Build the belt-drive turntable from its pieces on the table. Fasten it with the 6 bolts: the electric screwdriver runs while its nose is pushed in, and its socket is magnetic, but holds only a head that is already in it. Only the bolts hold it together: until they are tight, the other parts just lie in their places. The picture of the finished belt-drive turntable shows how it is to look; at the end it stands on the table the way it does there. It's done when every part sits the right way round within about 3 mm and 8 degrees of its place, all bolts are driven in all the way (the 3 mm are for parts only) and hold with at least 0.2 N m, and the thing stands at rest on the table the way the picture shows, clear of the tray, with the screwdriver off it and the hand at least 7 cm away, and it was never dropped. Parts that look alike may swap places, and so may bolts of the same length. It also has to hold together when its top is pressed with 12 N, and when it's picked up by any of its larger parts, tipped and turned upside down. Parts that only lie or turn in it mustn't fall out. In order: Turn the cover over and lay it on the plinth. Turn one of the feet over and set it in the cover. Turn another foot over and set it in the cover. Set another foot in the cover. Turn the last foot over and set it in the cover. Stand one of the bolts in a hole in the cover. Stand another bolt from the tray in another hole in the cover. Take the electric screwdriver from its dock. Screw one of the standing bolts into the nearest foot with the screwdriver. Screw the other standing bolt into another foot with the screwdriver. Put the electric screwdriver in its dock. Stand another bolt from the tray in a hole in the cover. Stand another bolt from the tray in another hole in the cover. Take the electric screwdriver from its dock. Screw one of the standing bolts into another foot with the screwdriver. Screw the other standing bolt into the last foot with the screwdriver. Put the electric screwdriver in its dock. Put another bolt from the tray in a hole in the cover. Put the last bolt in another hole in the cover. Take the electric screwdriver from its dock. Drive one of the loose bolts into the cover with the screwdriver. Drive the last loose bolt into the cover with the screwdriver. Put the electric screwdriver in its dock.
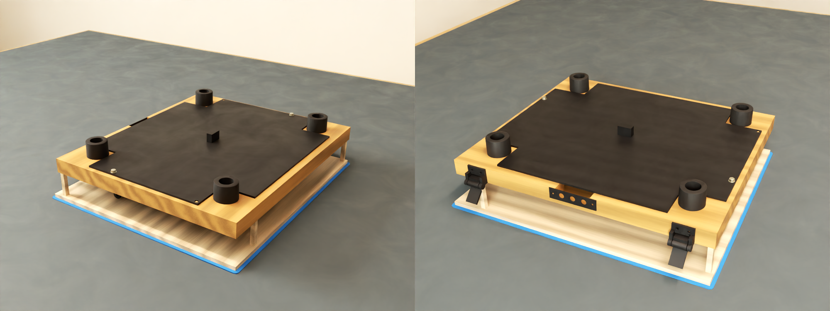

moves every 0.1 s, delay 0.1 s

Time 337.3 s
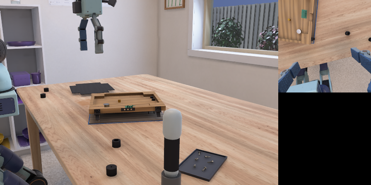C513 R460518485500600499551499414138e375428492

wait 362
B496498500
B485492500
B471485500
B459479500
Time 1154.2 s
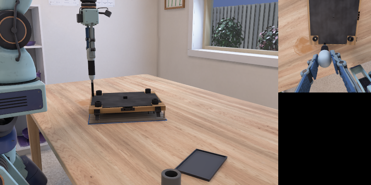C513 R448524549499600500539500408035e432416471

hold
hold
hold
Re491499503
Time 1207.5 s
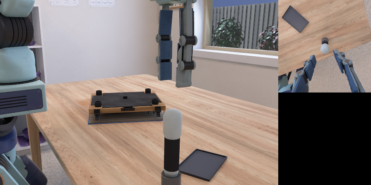C513 R517517368499600500539500408054e452423421

done
